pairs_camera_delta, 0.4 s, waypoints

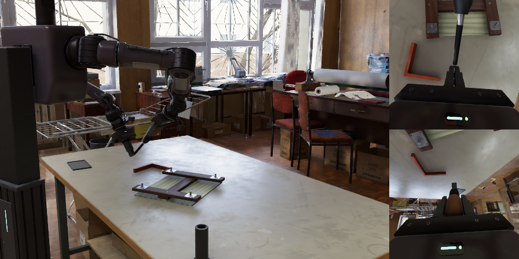R -187 14 1929, -57 61 54, -57 18 -80, 34. L -298 115 2031, 43 90 -11, -57 17 -80, 2. Base. Camera 651, 0 -98 -21

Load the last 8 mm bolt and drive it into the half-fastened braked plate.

R: position x=+0 y=-1 z=+0 rotation rx=+0.1 ry=+0.0 rz=+0.1 grip=-33 | L: position x=+0 y=-2 z=+0 grip=-2 | base forward=+0 left=+0 turn_left=+0.0
